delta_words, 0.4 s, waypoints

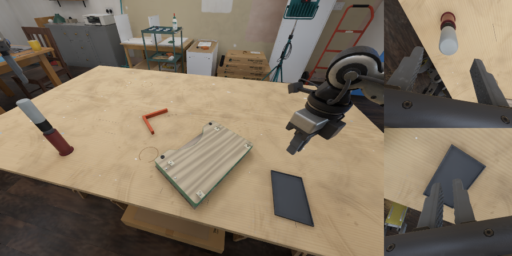R 275 302 258, 0 100 0, 89 0 45, 14. L -498 173 375, -1 100 1, 75 0 66, 62. Base. Head 4 42. Camera 461, 0 67 74, 100 0 0

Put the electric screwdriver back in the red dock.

done
